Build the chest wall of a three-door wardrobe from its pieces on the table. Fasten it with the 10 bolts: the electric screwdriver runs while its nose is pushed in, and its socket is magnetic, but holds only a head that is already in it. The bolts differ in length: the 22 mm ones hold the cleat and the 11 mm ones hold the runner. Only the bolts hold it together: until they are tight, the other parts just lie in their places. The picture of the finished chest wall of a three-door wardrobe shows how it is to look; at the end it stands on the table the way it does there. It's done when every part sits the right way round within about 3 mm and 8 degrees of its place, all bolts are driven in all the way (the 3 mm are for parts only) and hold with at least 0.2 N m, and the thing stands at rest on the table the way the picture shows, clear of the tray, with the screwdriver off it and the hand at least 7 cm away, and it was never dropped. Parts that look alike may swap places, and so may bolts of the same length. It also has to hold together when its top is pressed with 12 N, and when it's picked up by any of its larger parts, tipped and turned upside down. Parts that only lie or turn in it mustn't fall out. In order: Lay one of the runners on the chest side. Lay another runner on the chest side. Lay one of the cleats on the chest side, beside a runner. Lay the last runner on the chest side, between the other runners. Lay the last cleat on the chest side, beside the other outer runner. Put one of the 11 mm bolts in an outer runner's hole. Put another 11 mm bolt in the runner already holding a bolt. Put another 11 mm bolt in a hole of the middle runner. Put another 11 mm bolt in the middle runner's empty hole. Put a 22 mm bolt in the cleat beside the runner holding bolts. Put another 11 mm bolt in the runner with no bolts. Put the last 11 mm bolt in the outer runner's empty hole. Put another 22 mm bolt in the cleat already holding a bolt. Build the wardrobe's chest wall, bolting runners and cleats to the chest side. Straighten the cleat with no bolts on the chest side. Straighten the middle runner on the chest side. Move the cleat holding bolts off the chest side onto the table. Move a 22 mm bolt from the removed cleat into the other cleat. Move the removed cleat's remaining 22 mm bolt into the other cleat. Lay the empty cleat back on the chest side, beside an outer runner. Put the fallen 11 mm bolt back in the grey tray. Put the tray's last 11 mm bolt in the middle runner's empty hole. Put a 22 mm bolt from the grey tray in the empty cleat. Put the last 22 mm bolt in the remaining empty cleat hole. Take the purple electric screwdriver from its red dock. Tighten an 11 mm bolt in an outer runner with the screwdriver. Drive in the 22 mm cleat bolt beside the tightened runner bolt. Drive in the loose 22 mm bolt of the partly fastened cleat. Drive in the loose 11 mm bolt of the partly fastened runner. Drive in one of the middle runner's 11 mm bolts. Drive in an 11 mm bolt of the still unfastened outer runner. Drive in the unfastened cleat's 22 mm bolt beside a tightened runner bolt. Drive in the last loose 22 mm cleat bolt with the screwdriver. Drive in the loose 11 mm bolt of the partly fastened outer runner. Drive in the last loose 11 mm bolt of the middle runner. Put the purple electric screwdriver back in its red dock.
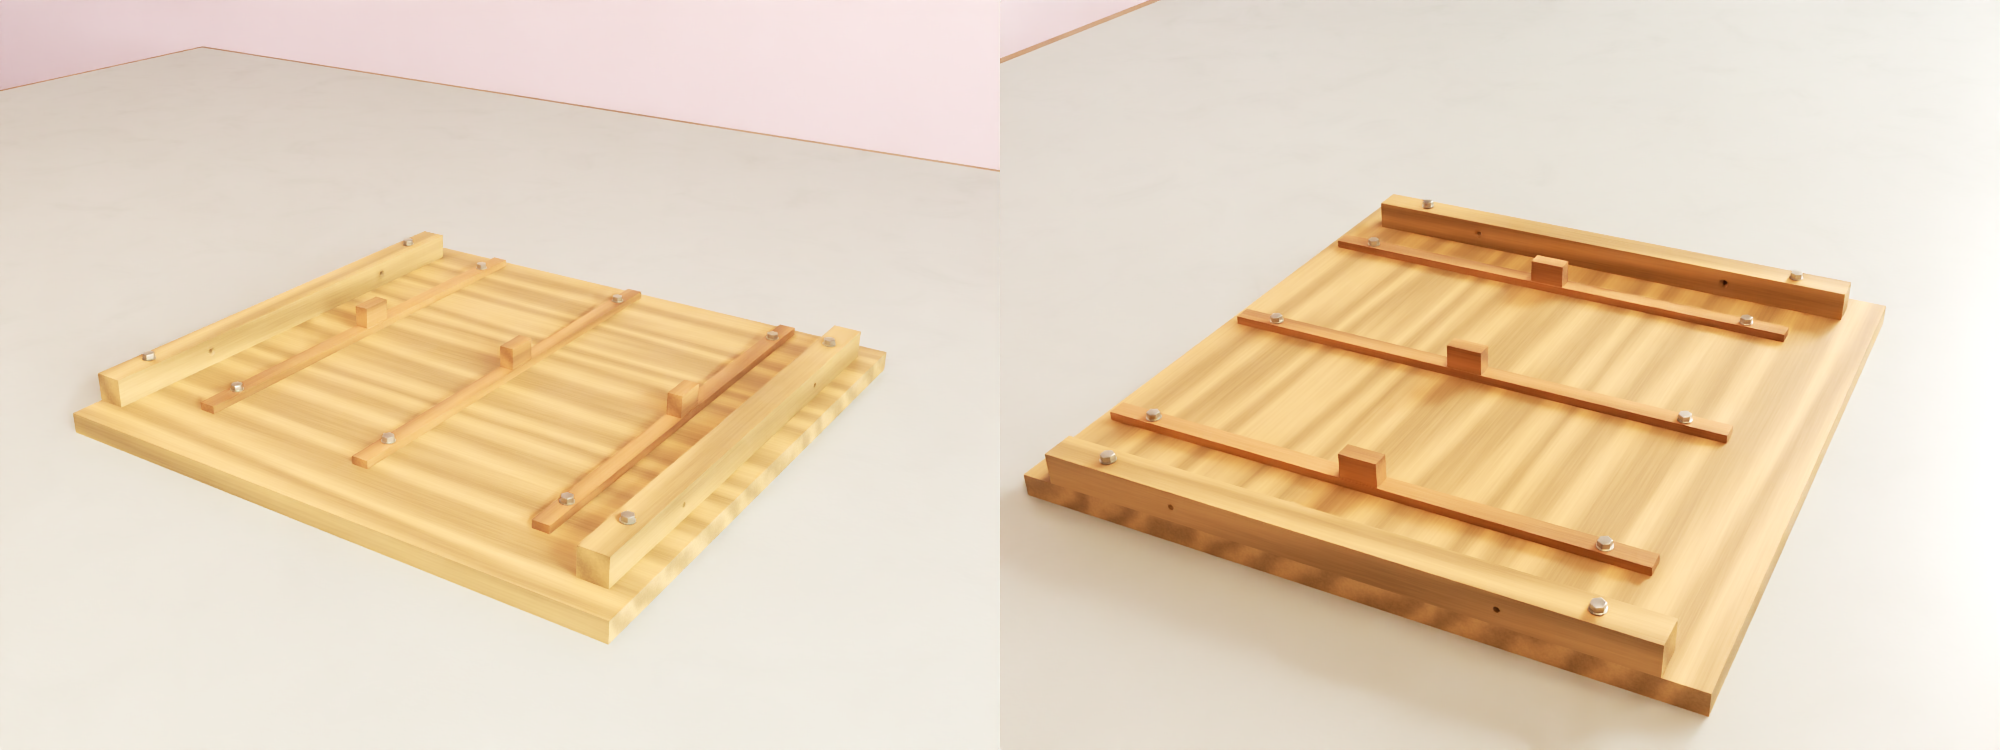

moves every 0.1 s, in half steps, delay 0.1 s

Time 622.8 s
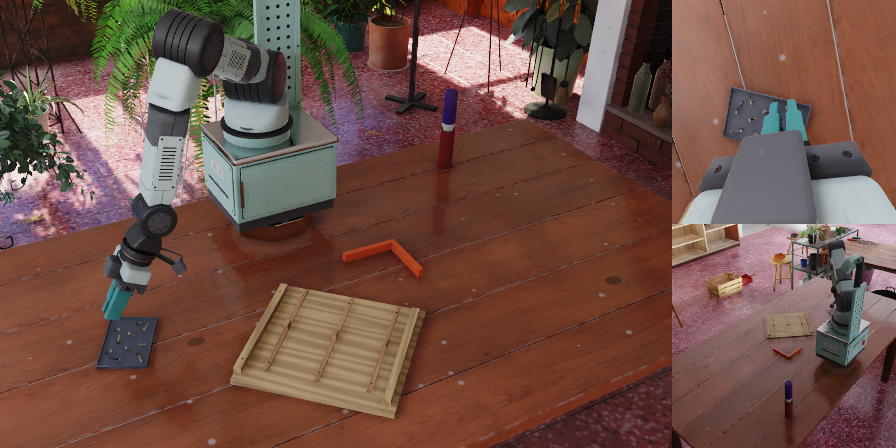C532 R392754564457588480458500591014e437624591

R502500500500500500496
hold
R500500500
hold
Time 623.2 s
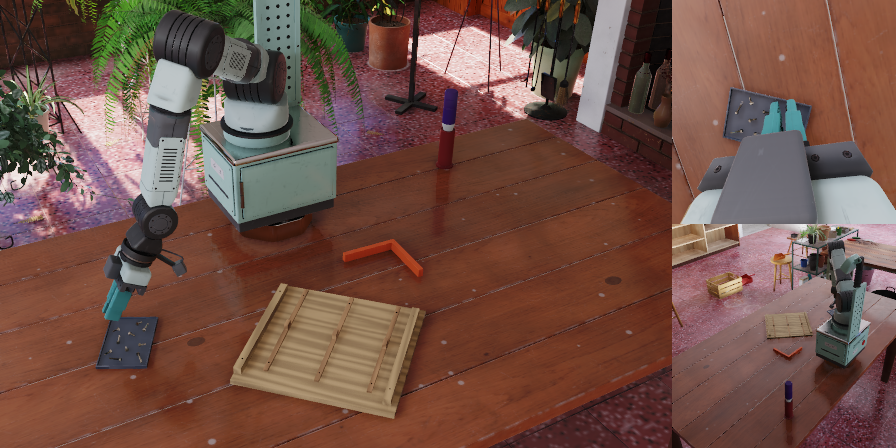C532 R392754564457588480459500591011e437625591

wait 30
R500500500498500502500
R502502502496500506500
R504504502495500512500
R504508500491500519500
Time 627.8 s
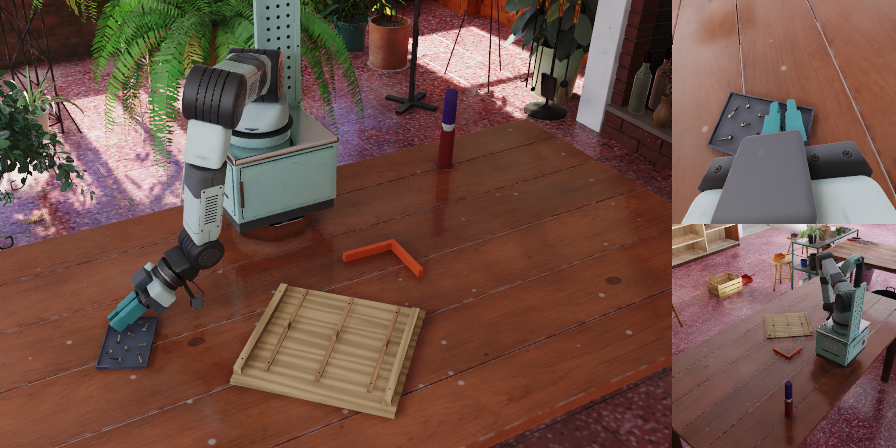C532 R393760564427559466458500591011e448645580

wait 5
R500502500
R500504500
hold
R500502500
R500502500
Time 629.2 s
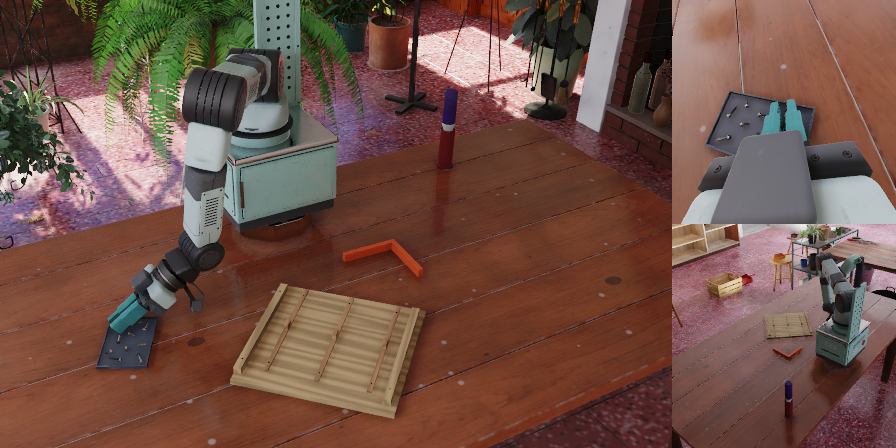C532 R393761564427559466458500591011e448646580

R500504500
hold
hold
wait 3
Re544508495
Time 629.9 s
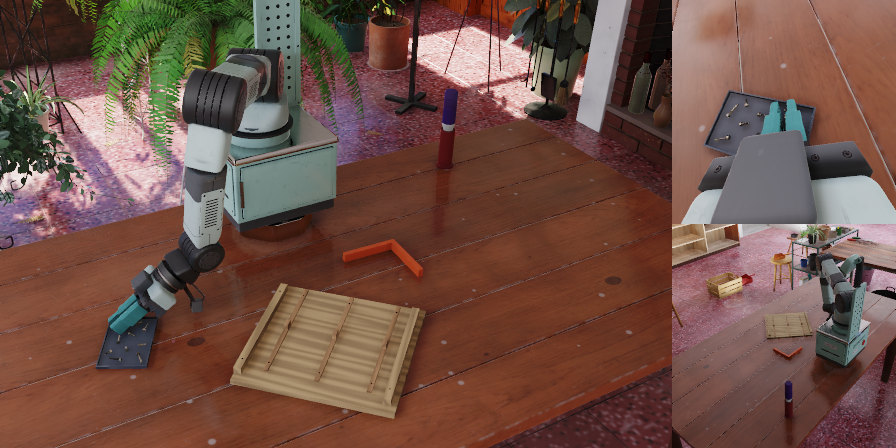C532 R393761564427559466458500591011e448646580

hold
hold
hold
R500502500
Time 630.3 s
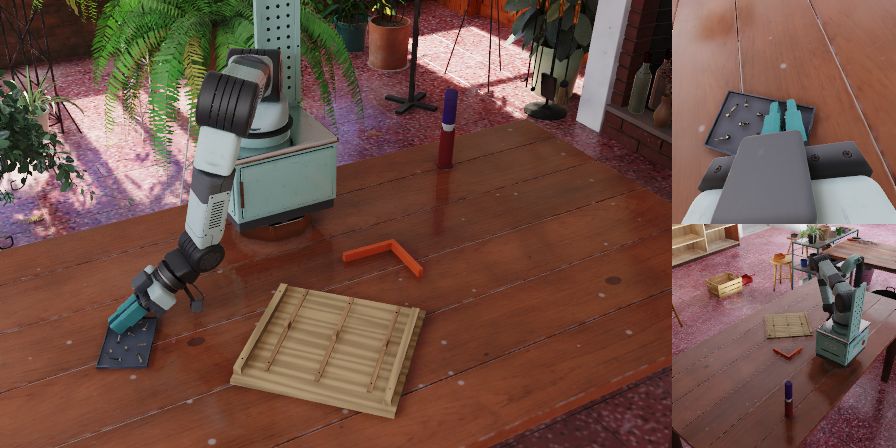C532 R393761564426559466458500591011e454647579

hold
R502504500
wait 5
Re512506499
hold
hold
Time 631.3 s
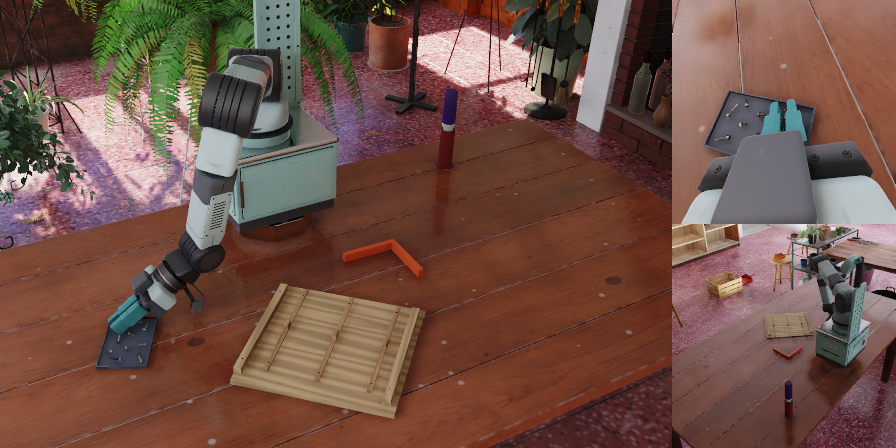C532 R393761564426558466458500591011e455648579

R500504502500500498490
hold
hold
hold
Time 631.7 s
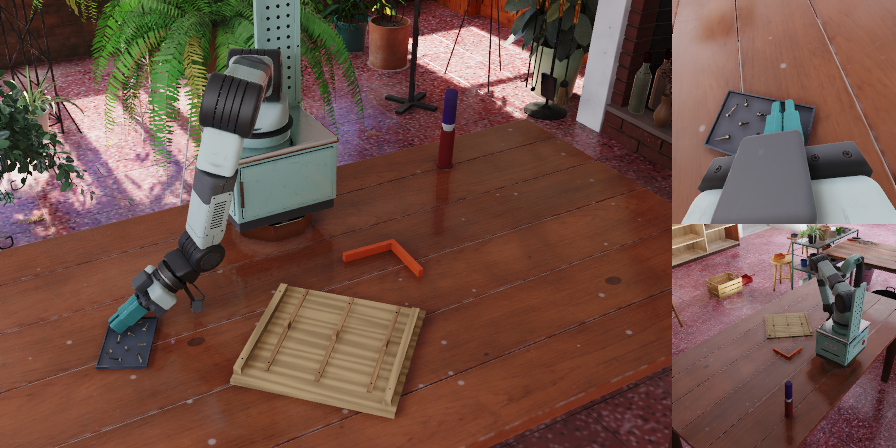C532 R393761564426559466459501591006e455648579

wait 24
R500498500
R500486500
R512470499502494498500
R532460500504484494500
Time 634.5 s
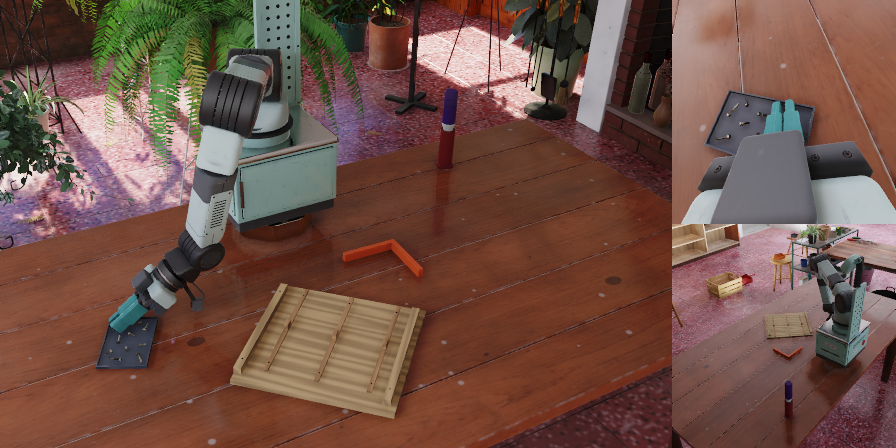C532 R393760564427559466458501591006e455646579

R552462502507476489500
R567470505509470485500
R577480507511466483500
R579488507511466485500
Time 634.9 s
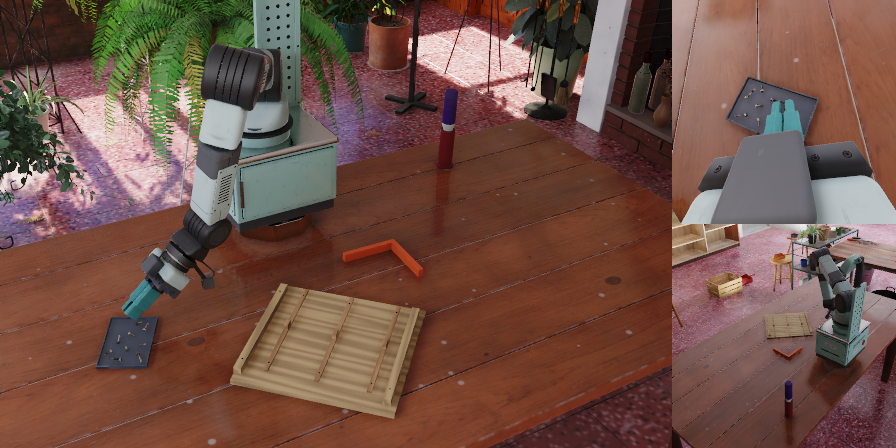C532 R403753565437565458445500583006e457635583

R579490507513466485500
R575490505513466487500
R573488505513466487500
R571488505515466487500
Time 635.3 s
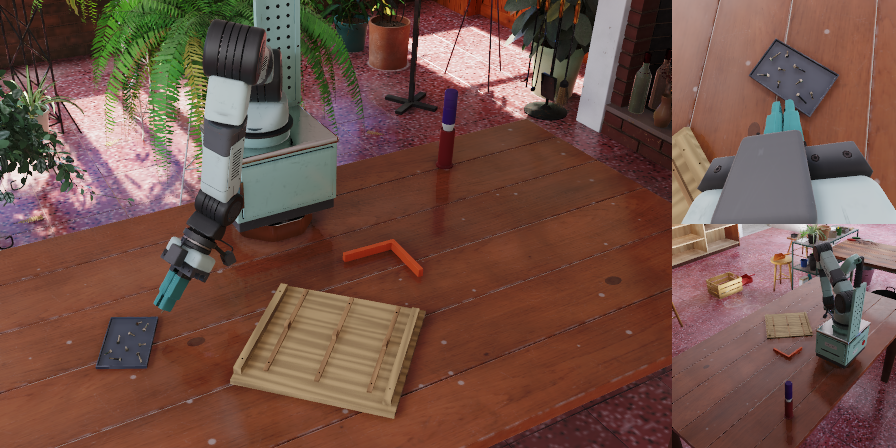C532 R419750566456575451426500567006e457626588

R571490505517466489500
R571494505517466489500
R571496507517466491500
R571496507517466491500
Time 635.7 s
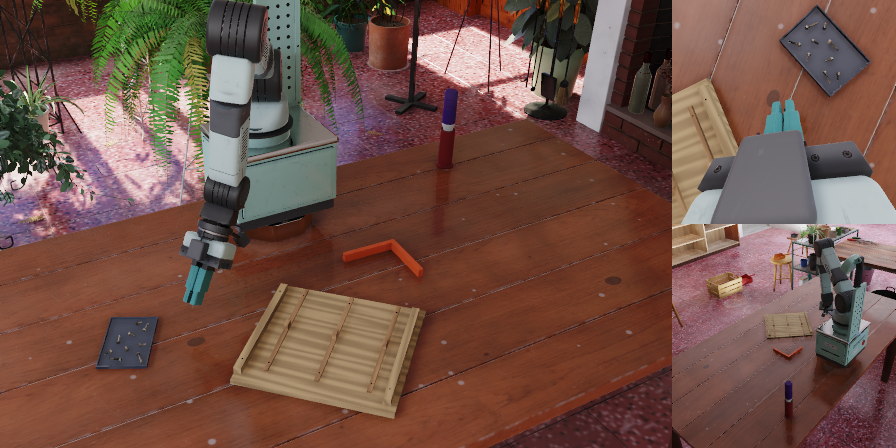C532 R434748567474584452412500547006e458618592

R571496507518466493500
R567496507518466495500
R565496507518466495500
R565496505518466497500
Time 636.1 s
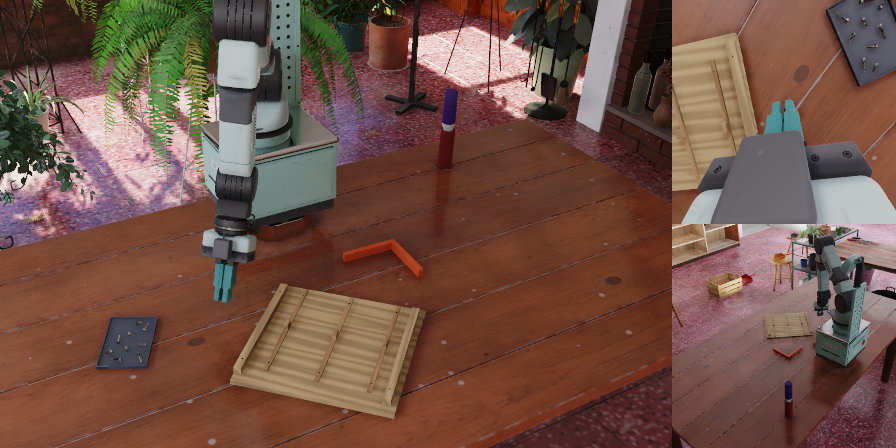C532 R449747569490590458403500524006e461613596

R566498503520466497500
R564498502520466499500
R560498504520468501500
R562498504518466501500
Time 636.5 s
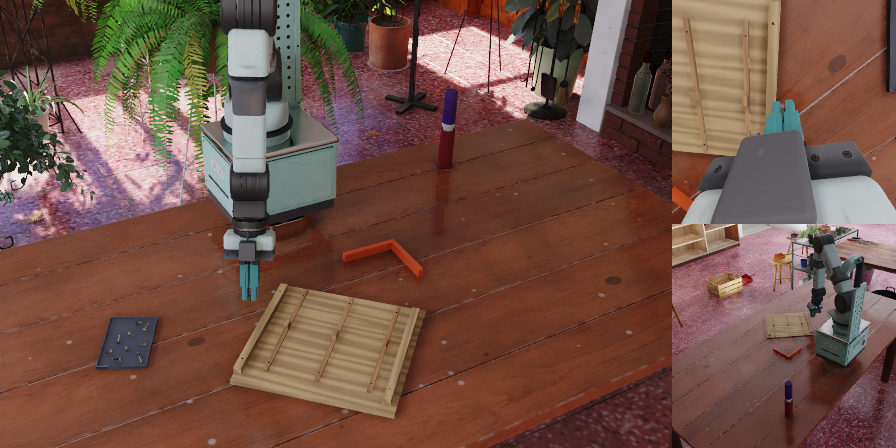C532 R462747570500595470400500499006e464610599

R564500504518466503500
R569500505518466503500
R571500507518466505500
R571502507518466505500
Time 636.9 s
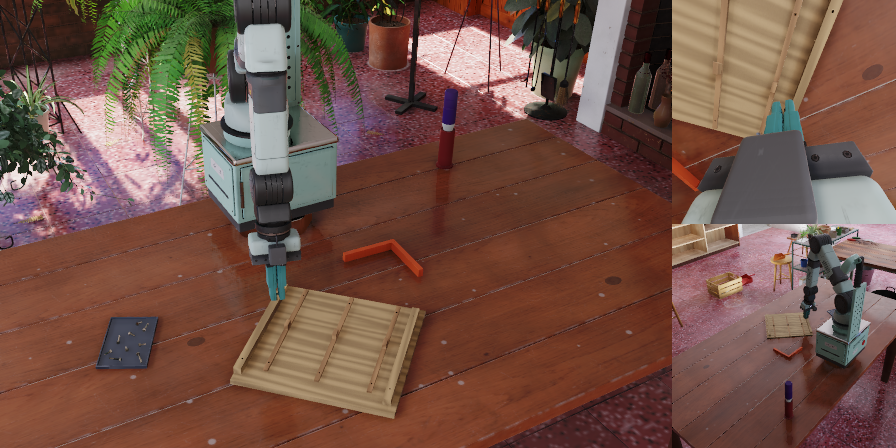C532 R476747571504599483403500475006e469609600

R569502507519466507500
R569502507517466509500
R569504505515468509500
R571508505515468509500
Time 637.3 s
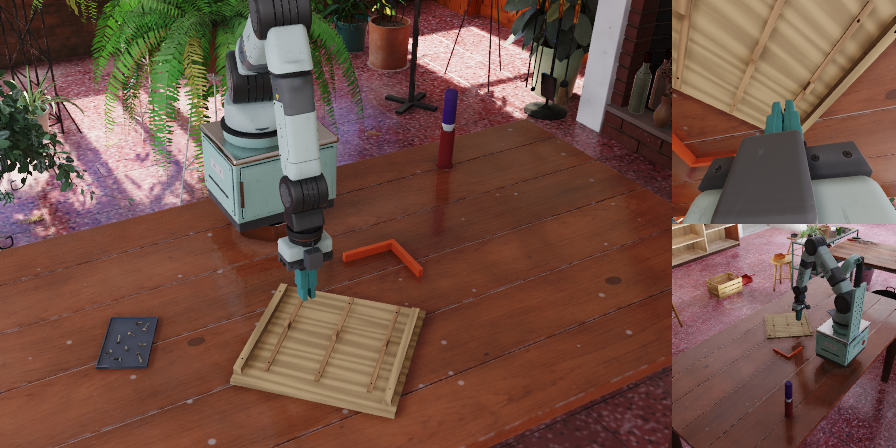C532 R490747572501600497413500452006e478612600

R569510505515466511500
R571510507515466513500
R573506507515466513500
R573504507513466513500
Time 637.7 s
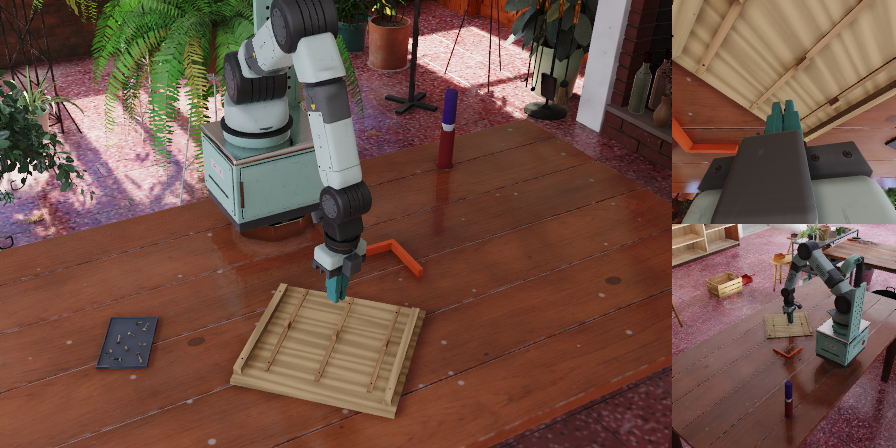C532 R505749573492599507427499432006e488617600

R575506509511466513500
R573510509511466515500
R575512511509466517500
R577512509509466517500
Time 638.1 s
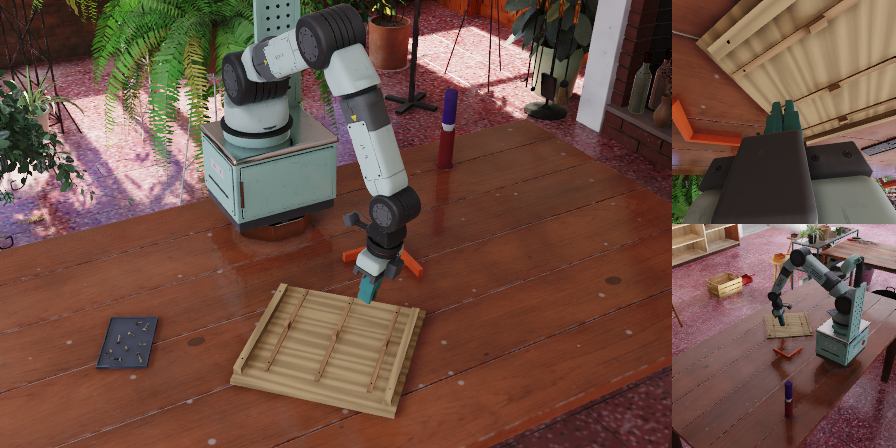C532 R520750575480597513446500416006e500625600

R573514509507468516500
R563520508505472514500
R549524507503478510500
R528526502502486506500
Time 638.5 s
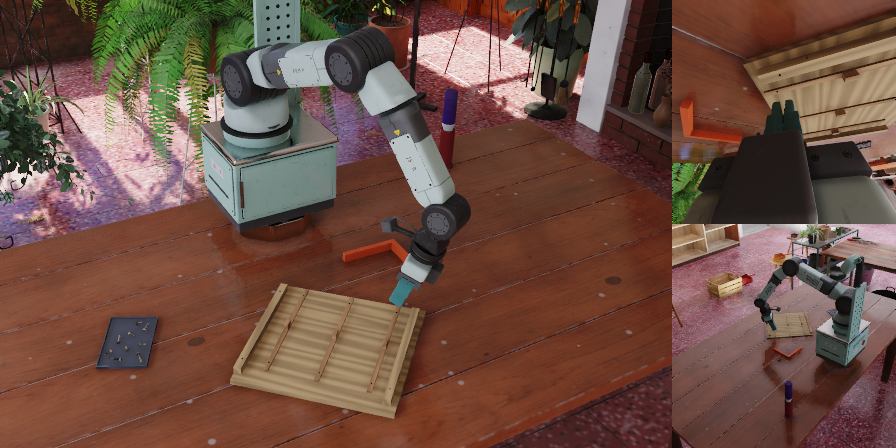C532 R535753577465593512466499406006e513637603

R512520501502494504500
hold
R502502500
hold
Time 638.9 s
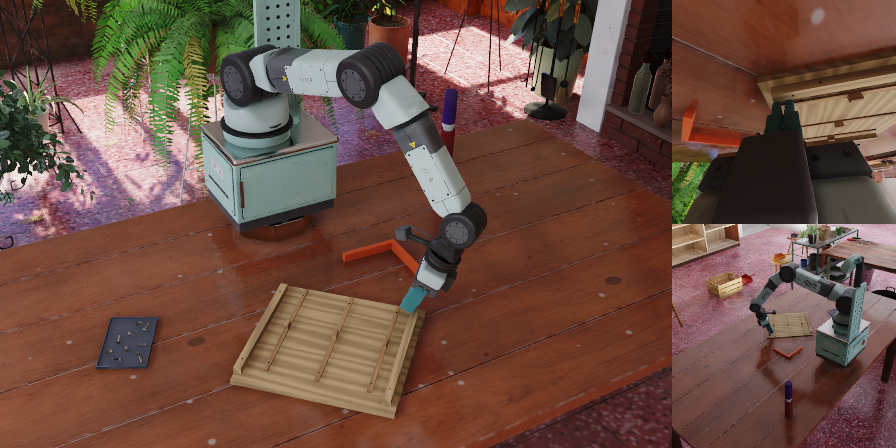C532 R539757577461592511473500404006e517643604

hold
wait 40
R496500500
R492502503
R490504505
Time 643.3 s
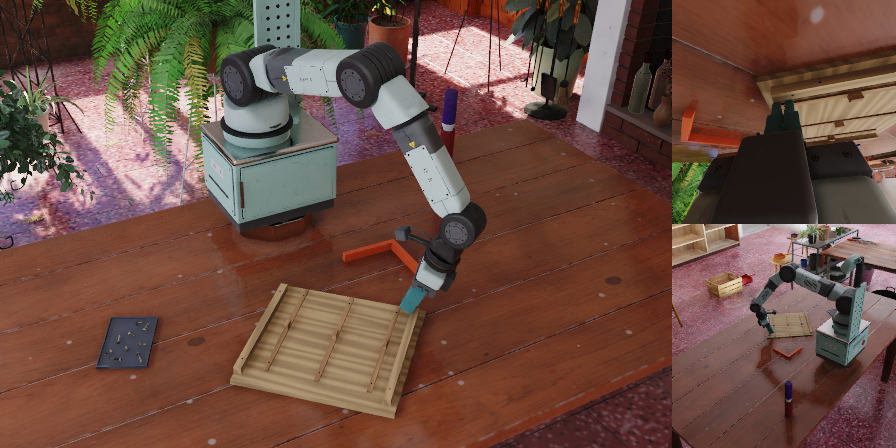C532 R539757577461592511472500404006e517643604

R490508505
R492510505
R494510502
R500508500
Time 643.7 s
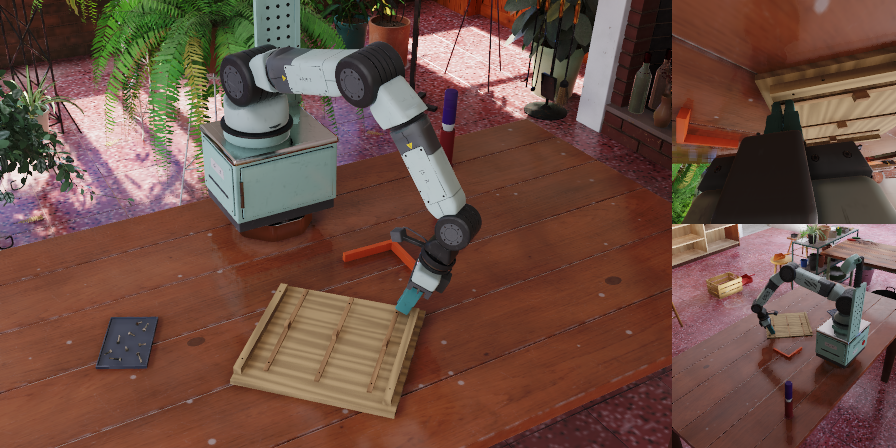C532 R537759578461592511472500404006e517642604

hold
hold
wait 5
R498500500500498500500
R496500500498496498500
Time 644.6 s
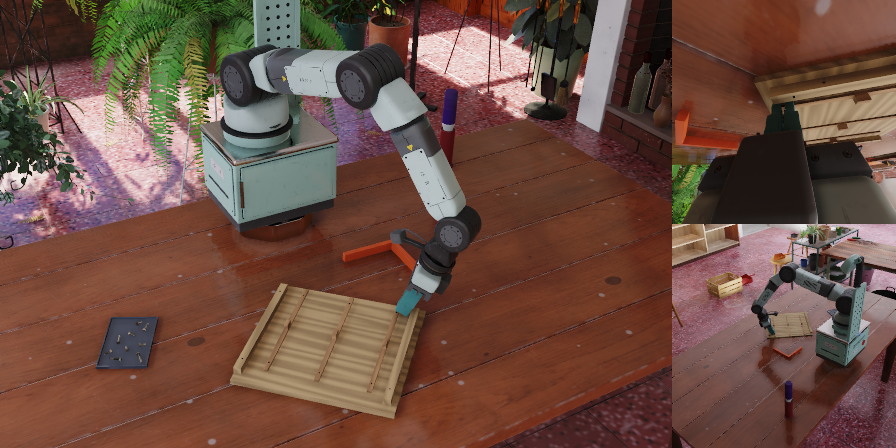C532 R537759578461592511472500404006e517643604

R496500500498494498500
hold
hold
hold
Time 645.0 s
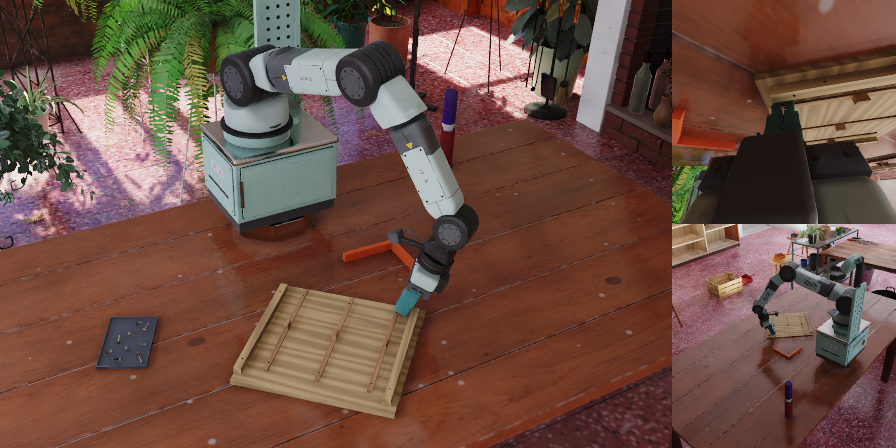C532 R536759578462592509475499403006e517642604

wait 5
R502500500502494502500
R502498500502490504500
hold
R500500500500498502500
hold
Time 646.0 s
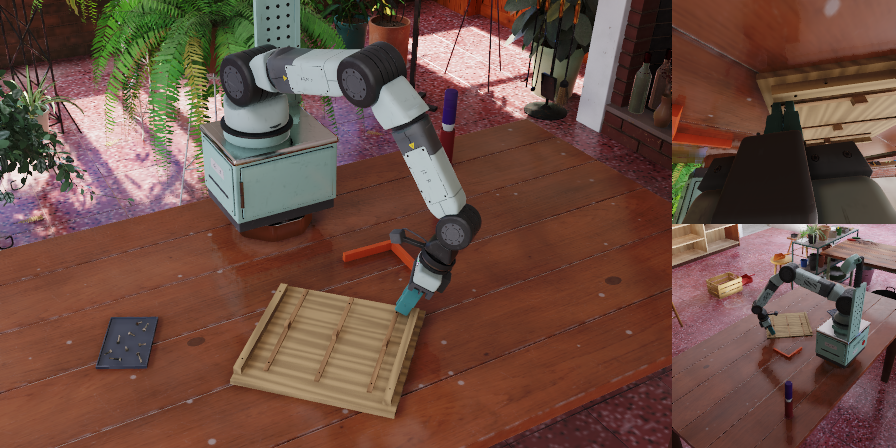C532 R536759578460591508480500402006e518643604

hold
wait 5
R500502500
R500504500
R500504500
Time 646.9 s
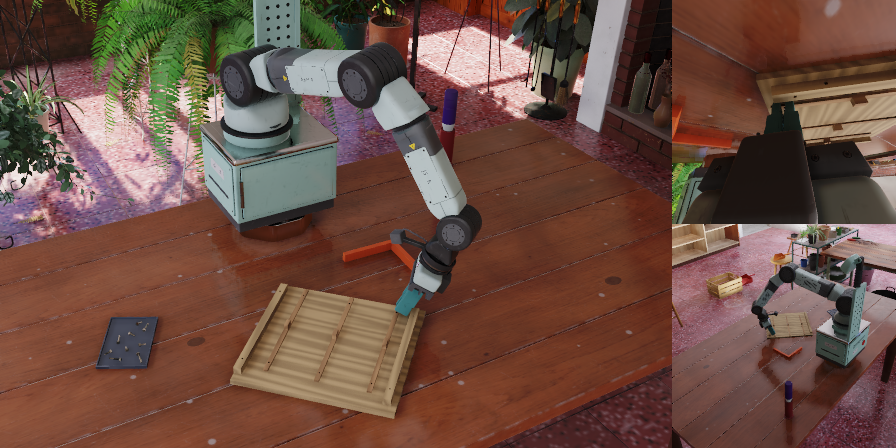C532 R536759578460591508480500402006e518643604

R500504500
R500504500
R500504500
hold
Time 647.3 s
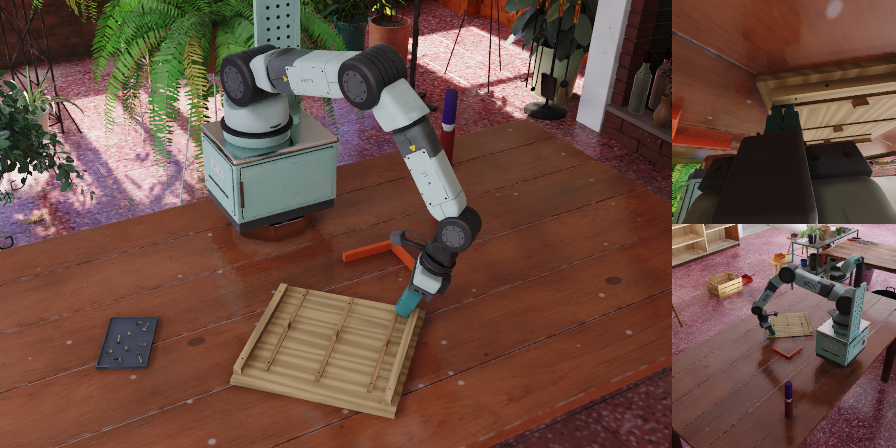C532 R536760578459591508480500402006e518644604

R500504500
hold
R500504500
hold
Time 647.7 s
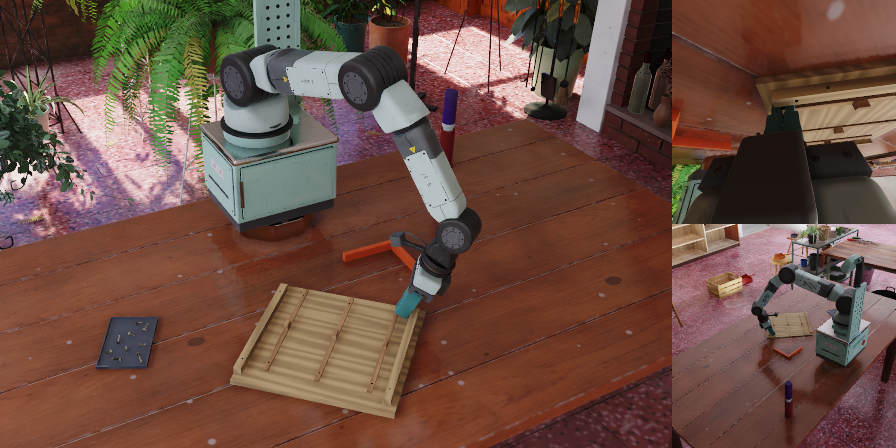C532 R536761578459591508480500402006e518644604

R500502500
hold
hold
hold
Re509500509
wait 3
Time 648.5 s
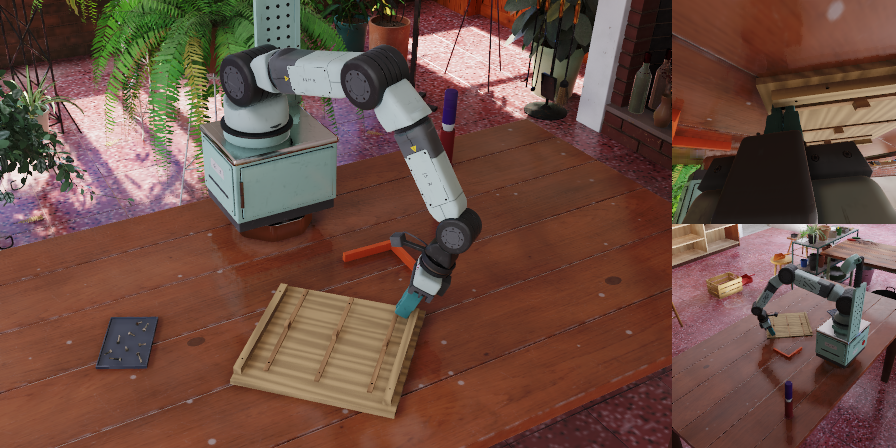C532 R536761578459591508480500402006e519644605

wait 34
R500500500500500500514
R500500500500500500508
hold
hold
R498494500
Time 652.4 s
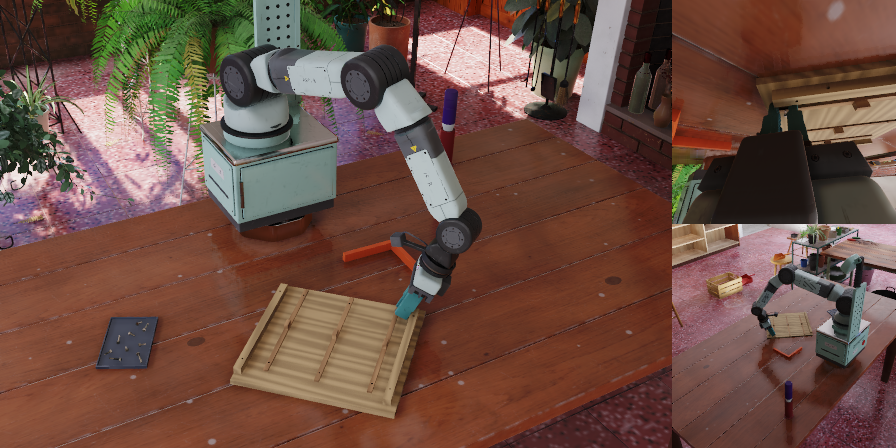C532 R537761578459591508480500402014e519644605

R498484500
R488470497496500498500
R466456494492500495500
R437454490487498491500
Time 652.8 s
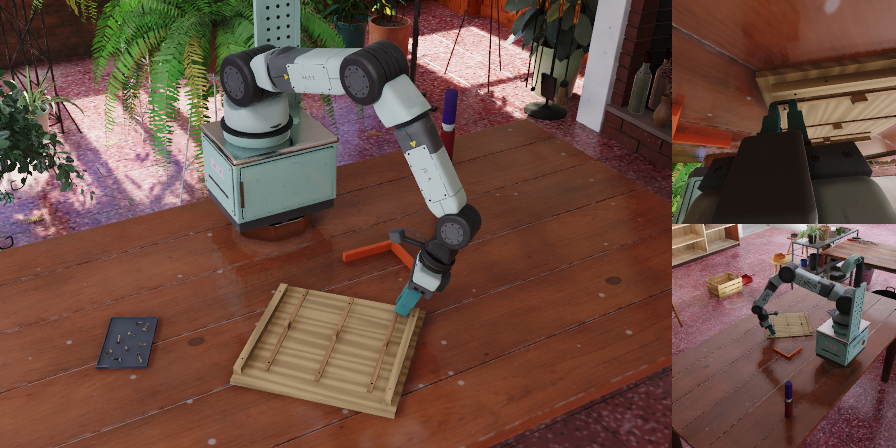C532 R536758578460591507480499402014e518641606

R411464488481498487500
R395474485477498484500
R391482484477498484500
R395486485477500484503
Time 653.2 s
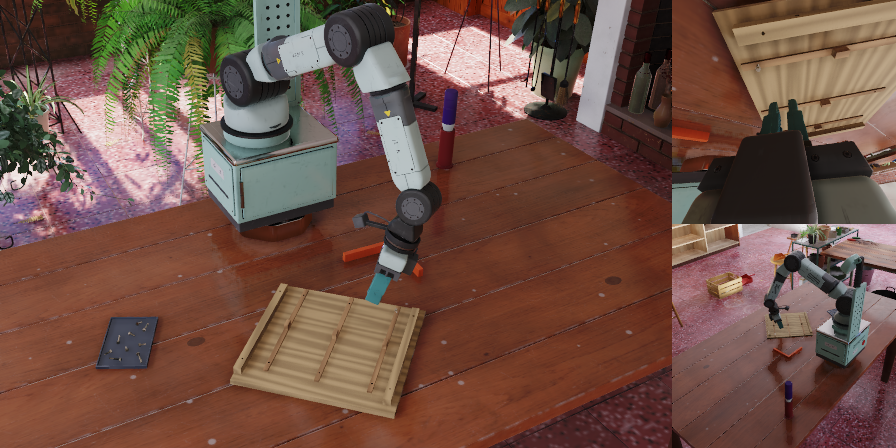C532 R518750576468595494480488403014e510624609

R393486485477502484500
R391484486479502483500
R393488485481502483496
R397494487485504481500
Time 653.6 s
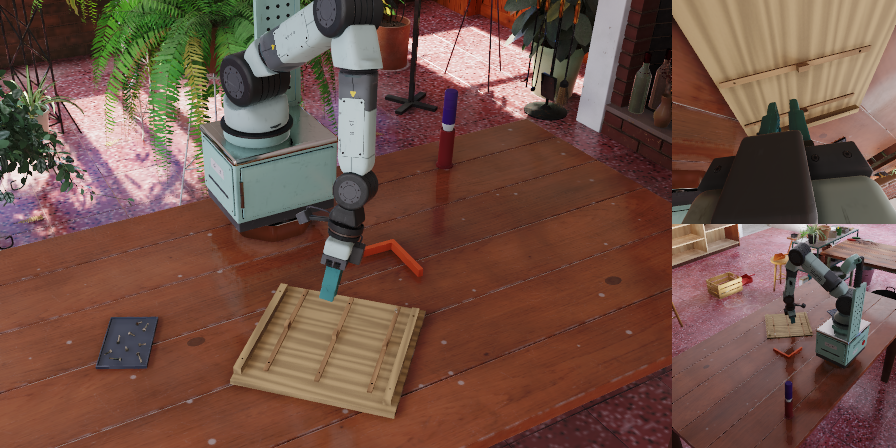C532 R496747573480596480478475406017e506614613

R393498485489506481500
R387502486493506480500
R389506488496504478500
R385508488498504478500
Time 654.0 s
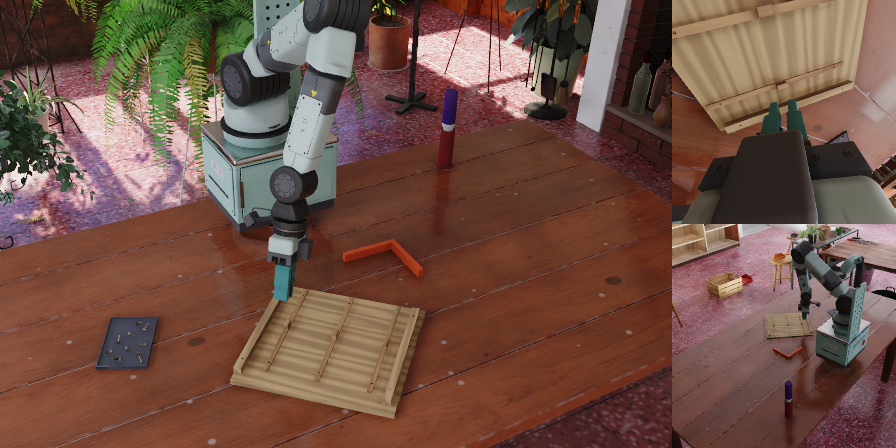C532 R474747570492596472471471409013e499614608

R387510484500504478500e365508439
R388510480500502478500
R386512482502502476500
R395510483504502476500e358520476
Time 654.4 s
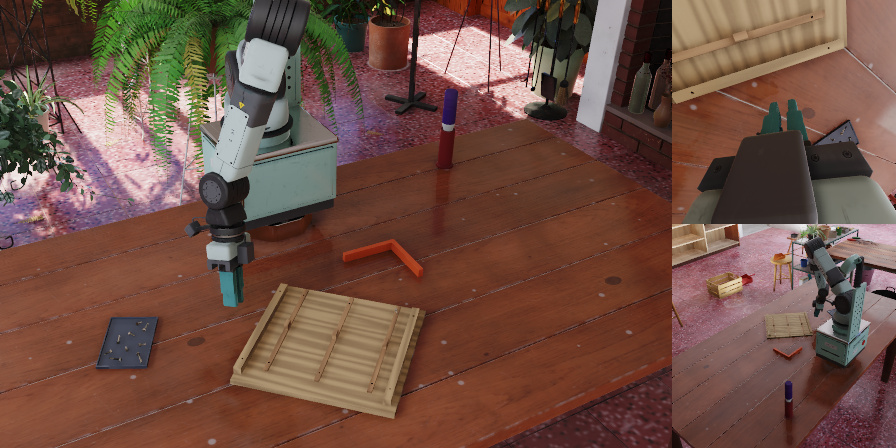C532 R450749567508596472464476410013e471616595

R392508481504502474500
R397508483506500474500
R395508489506500475500
R393510493508498475500
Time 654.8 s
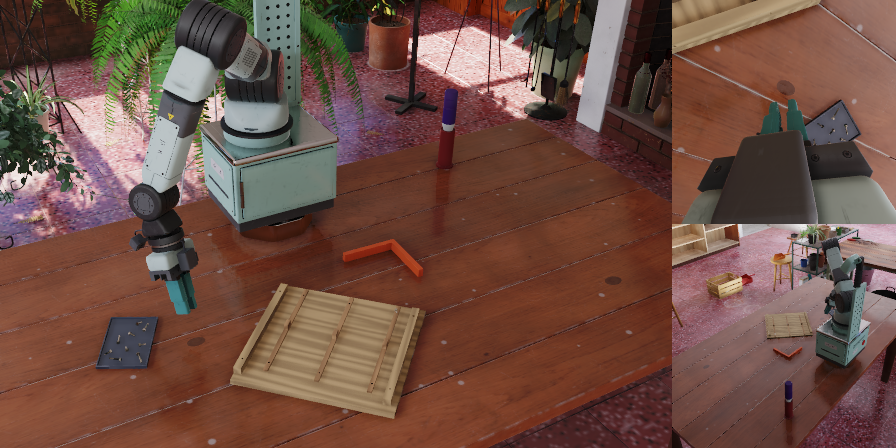C532 R428750563525594475460486409013e444621591

R401512493506498477500
R423512493507498481500
R449508494503498488500
R474506496501498492500
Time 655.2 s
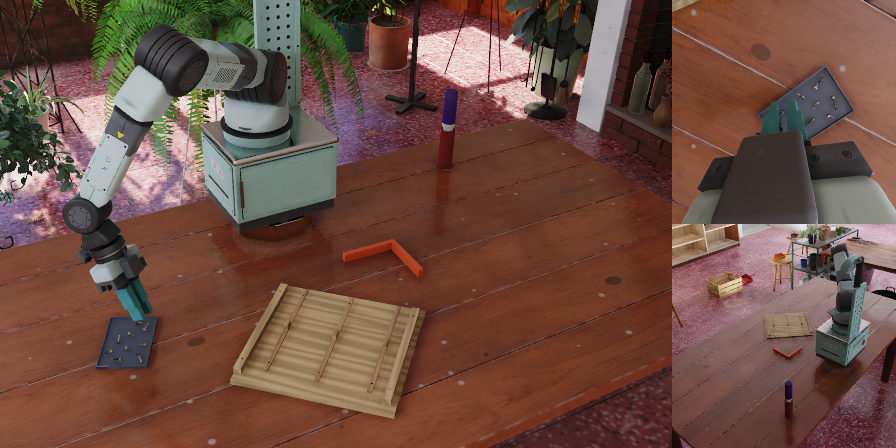C532 R408753562540590480460498409013e428633589

R488502497
R498500498
hold
hold
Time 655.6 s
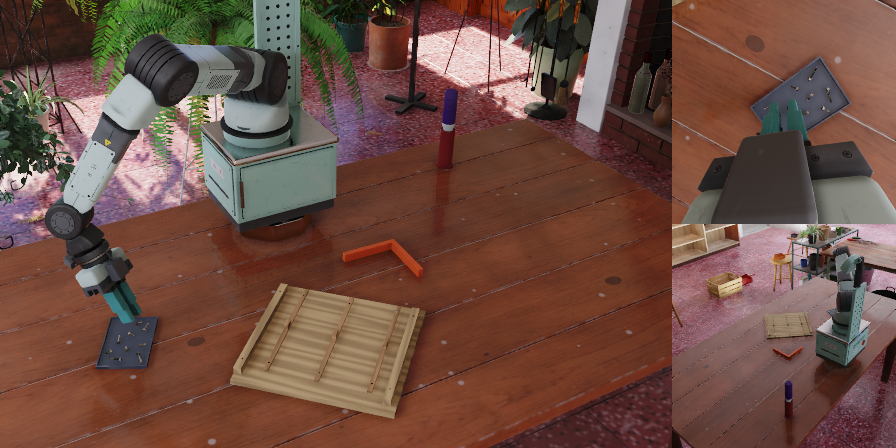C532 R404753561543588482460500408013e424636589

hold
hold
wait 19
R500502500500500498500
R500504500498502496500
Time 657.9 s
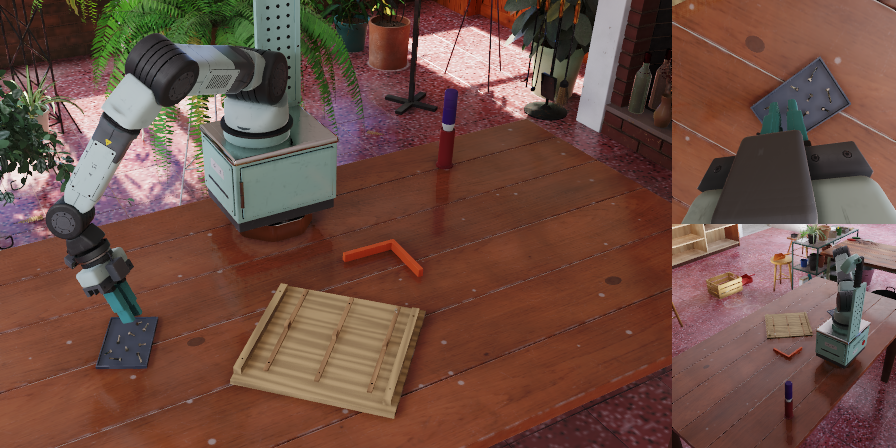C532 R404753561543588481460500408013e424636589

R500506500495504490500
R498508498493504484500
R498512498490506479500
R498514500486508475500
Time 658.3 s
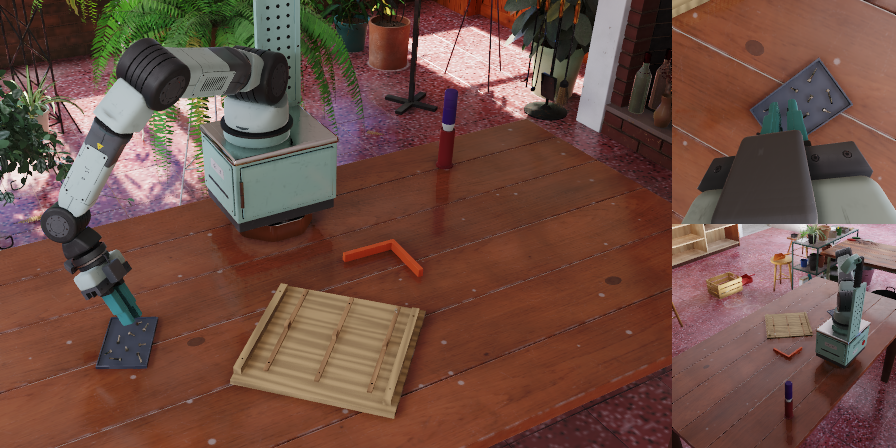C532 R404755561550584477458500409013e420639590

R498516502484508471500
R494516500484508471500
R496516500486508473500
R500514500488508477500
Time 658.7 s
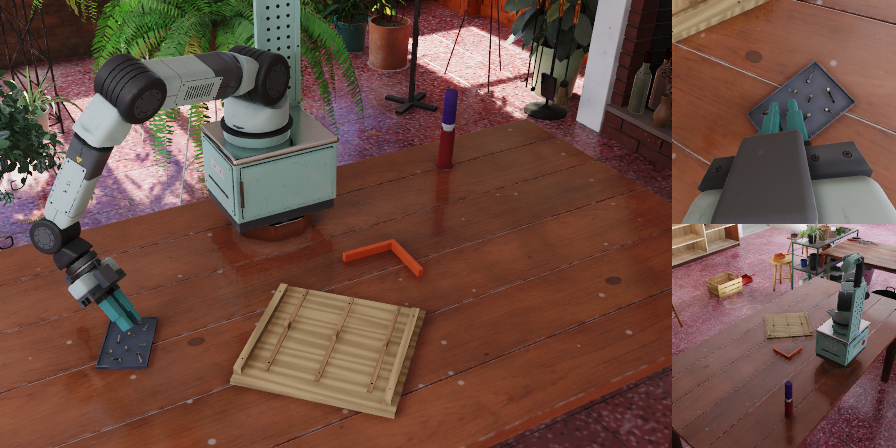C532 R403758561564569466453500412013e408647594

R502512500491506483500
R506512498493504490500
R504512498
R502512498500500498500
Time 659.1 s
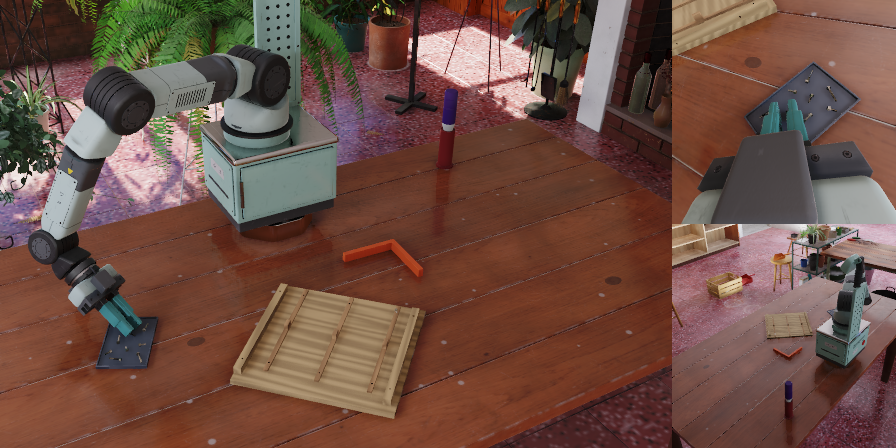C532 R404761561569560459450500414013e402654597

R500508500
R500508500500500500500
R500508502500500502487
hold
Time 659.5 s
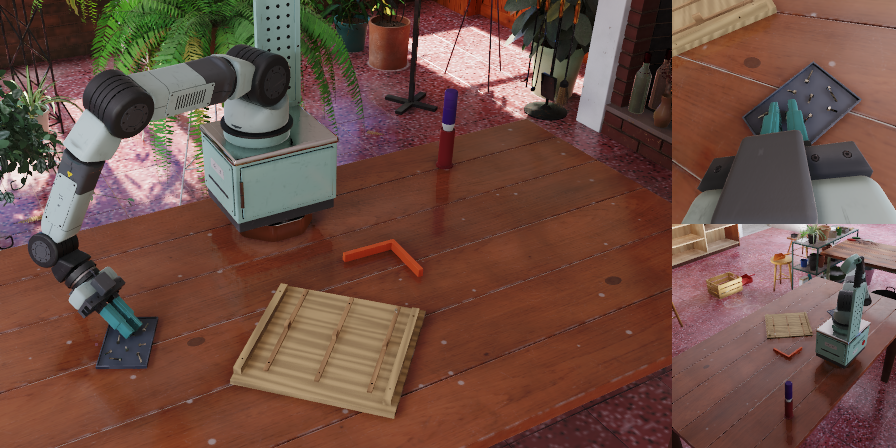C532 R404761561570558459450500414013e401656597

hold
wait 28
R500506500
R500496500
R502484500502502502500
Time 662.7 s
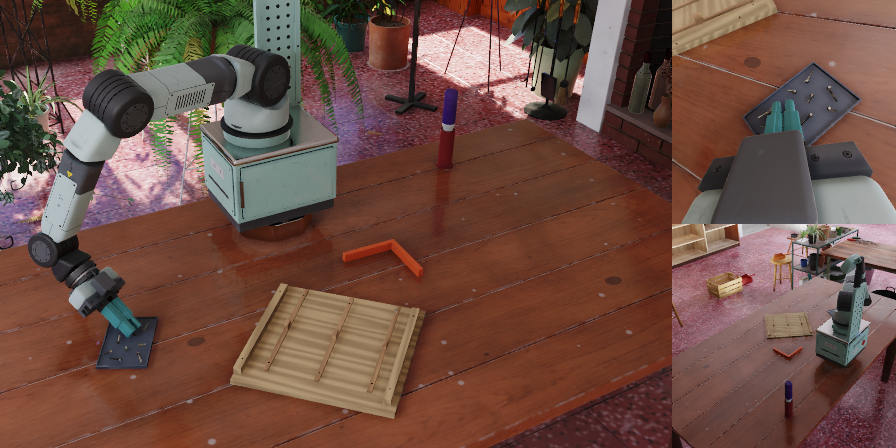C532 R404761561570559459450500413006e401656597

R514470495502512504500
R525464490505520508500
R537470487509528511500
R543478487511532511500
